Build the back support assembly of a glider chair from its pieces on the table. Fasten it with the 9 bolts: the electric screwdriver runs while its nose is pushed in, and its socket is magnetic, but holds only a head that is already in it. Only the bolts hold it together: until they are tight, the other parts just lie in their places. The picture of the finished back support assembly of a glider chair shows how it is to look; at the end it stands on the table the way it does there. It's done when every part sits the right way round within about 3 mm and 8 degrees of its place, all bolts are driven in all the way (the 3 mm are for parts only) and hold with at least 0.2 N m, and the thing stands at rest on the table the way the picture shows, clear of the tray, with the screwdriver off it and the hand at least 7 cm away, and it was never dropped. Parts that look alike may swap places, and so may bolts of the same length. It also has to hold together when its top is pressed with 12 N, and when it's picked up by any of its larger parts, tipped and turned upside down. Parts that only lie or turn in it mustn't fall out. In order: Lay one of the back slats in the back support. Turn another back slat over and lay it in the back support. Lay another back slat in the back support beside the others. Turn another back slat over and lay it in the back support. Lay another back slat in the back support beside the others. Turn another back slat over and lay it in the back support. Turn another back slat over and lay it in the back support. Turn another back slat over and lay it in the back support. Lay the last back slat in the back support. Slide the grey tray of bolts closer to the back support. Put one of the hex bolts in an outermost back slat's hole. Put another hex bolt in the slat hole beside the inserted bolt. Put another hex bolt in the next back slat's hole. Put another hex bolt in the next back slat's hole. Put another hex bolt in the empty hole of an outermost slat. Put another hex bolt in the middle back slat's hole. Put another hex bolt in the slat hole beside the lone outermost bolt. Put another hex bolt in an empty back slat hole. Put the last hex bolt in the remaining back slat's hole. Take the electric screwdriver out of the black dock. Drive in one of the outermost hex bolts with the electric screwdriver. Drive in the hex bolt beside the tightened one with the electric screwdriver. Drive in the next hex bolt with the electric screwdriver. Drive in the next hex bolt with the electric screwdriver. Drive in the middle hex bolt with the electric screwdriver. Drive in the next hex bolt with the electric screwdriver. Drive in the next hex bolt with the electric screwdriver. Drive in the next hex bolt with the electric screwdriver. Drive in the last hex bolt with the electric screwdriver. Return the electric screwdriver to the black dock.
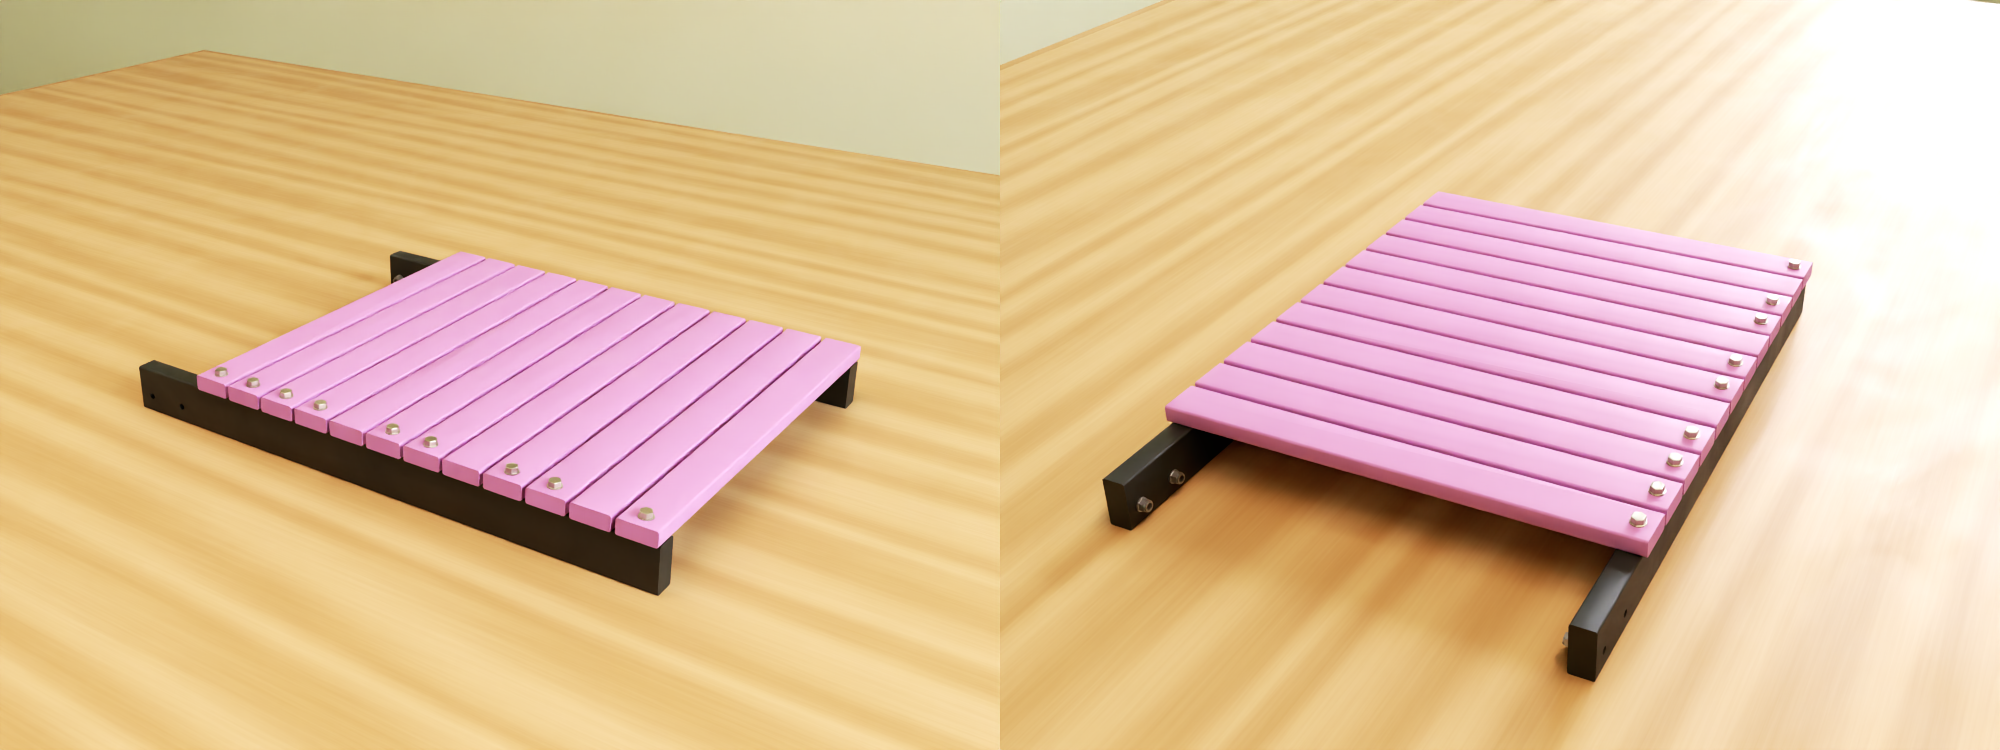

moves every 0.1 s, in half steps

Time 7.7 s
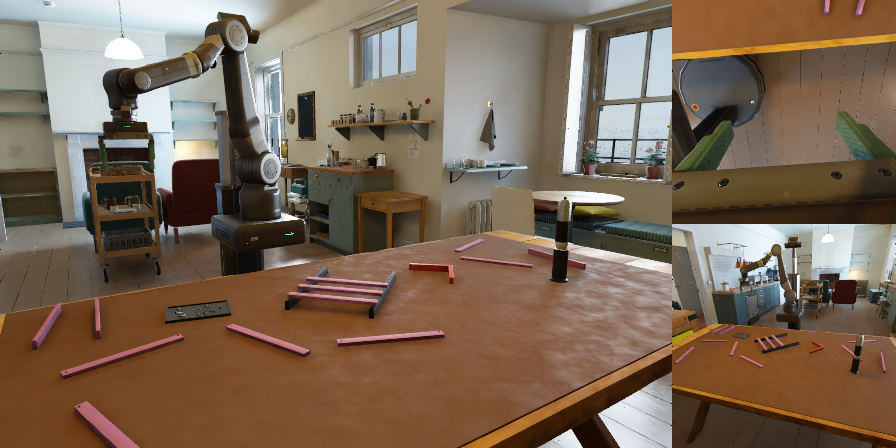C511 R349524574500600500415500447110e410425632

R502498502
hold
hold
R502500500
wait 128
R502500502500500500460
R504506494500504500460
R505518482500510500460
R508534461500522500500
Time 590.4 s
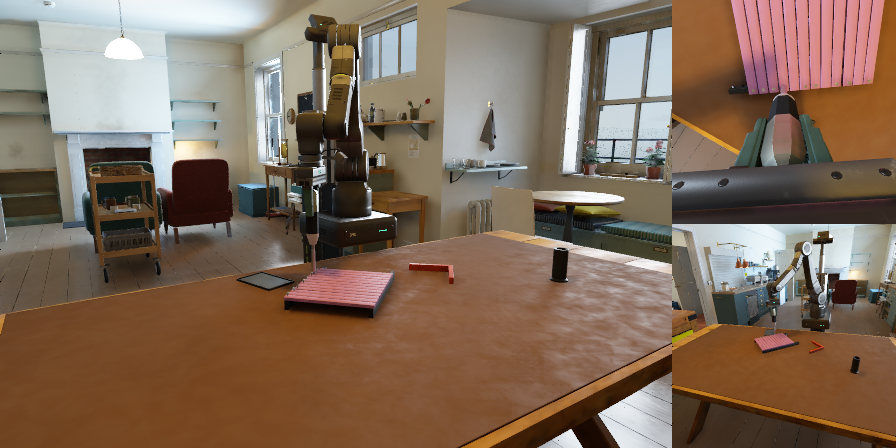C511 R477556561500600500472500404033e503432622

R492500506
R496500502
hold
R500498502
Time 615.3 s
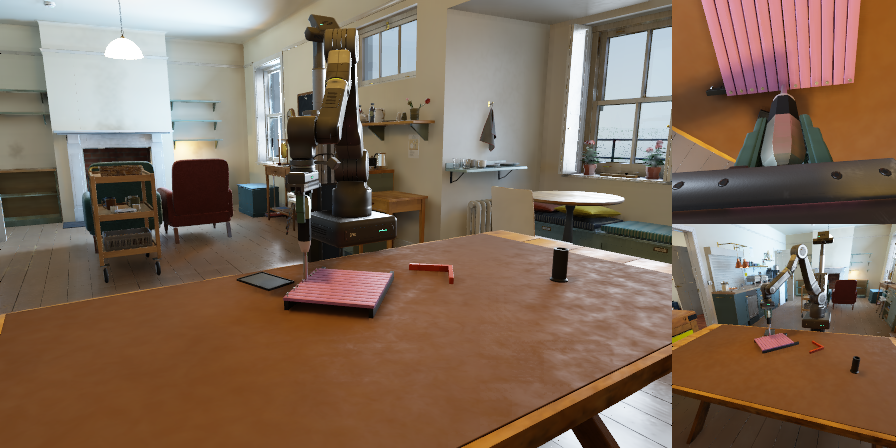C511 R473558551499600500471500404033e500437613

R502504504
hold
R502504502
hold
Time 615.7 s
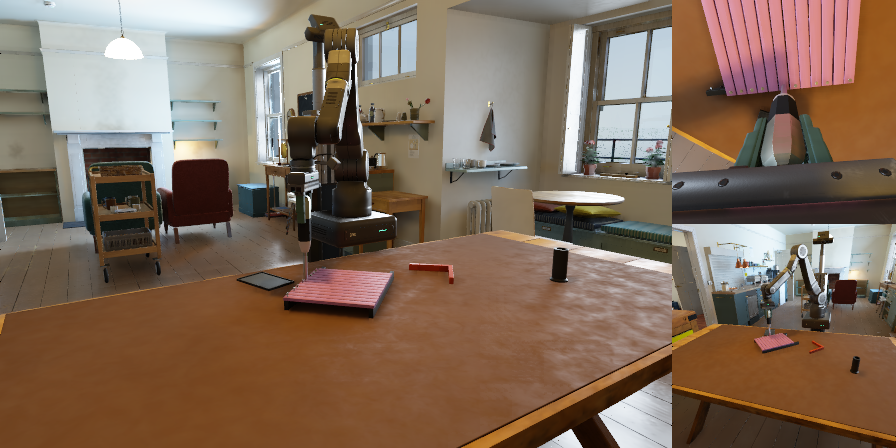C511 R473558551499600500471500404033e500437613

hold
hold
hold
hold
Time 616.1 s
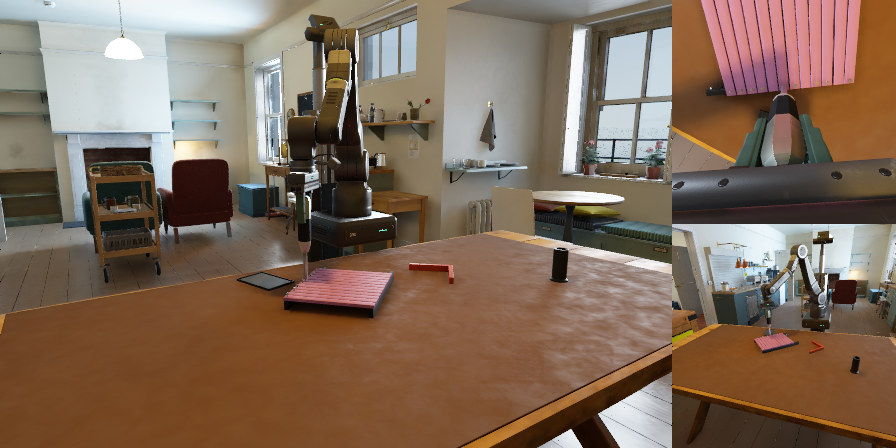C511 R473558551499600500471500404033e500437613

hold
hold
R500504502
R500506502
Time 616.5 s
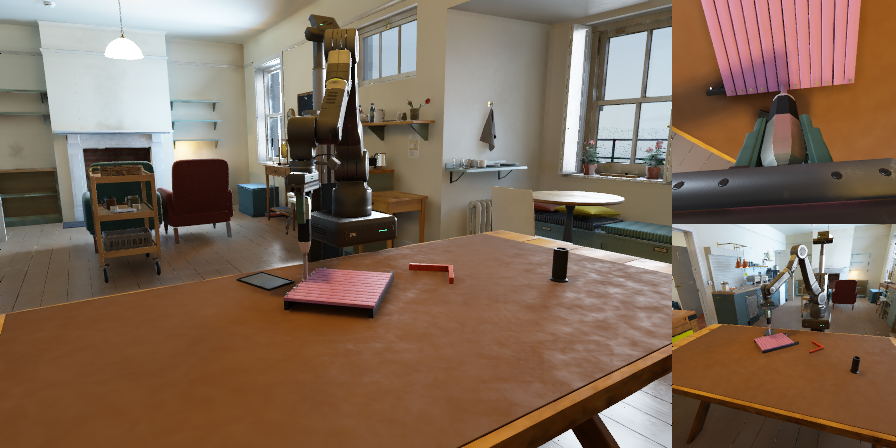C511 R473558551499600500471500404033e500437613

R502508502
hold
R502506504
hold
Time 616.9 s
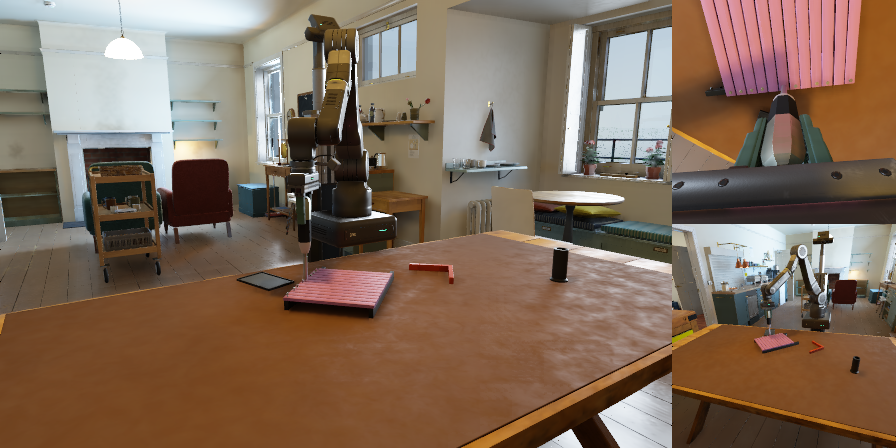C511 R473559551499600500471500404033e500437613

R502508502
R502508502
hold
hold
